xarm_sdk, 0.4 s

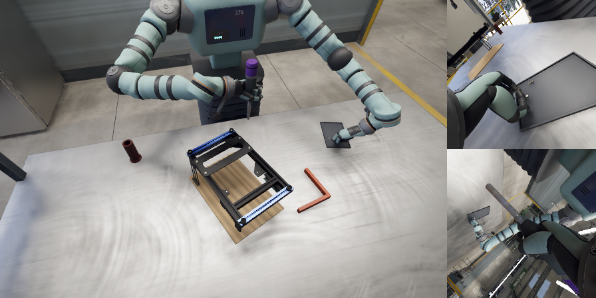R 452 37 300, 48 86 -17, -87 45 -19, 0, tips 31 55 85, 16 29 61, 5 27 61. L 475 377 8, -14 0 -99, 4 100 0, 0, tips 15 -33 89, 16 -45 91, 6 -37 53. Base. Camera 996 -194 744, -63 10 -77, 20 98 -4
right.set_servo_cartesian([451.8, 36.7, 299.6, -131.7, 75.2, -69.7])
right.set_gripper_position(0)
right.move_thumb(30.7, 54.9, 85.1)
right.move_index(16.4, 28.7, 61.2)
right.move_middle(4.7, 27.3, 60.7)
left.set_servo_cartesian([475.1, 376.8, 8.5, -179.8, -8.3, 177.9])
left.set_gripper_position(0)
left.move_thumb(15.1, -33.4, 89.2)
left.move_index(15.9, -44.7, 90.5)
left.move_middle(5.6, -37.5, 53.2)
base.move(0.0, 0.0, 0.0)

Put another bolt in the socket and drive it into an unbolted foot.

right.set_servo_cartesian([452.0, 36.2, 299.8, -132.4, 75.0, -70.4])
right.move_thumb(28.7, 57.9, 83.4)
right.move_index(18.3, 37.8, 45.3)
right.move_middle(4.7, 39.0, 45.6)
left.set_servo_cartesian([474.9, 376.0, 9.4, -179.8, -8.3, 177.9])
left.move_thumb(14.9, -34.5, 89.0)
left.move_index(16.1, -43.5, 90.4)
left.move_middle(5.6, -37.5, 55.2)
